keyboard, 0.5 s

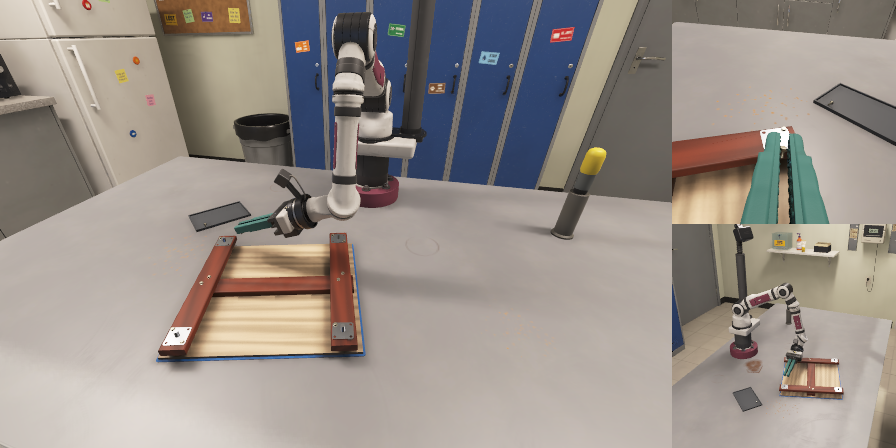R -212 359 579, -90 36 25, 27 2 96, 6. Camera 434, -1 52 85, 100 2 0

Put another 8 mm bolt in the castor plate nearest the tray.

> d8 f15 s15 i2 q3 j3 x6
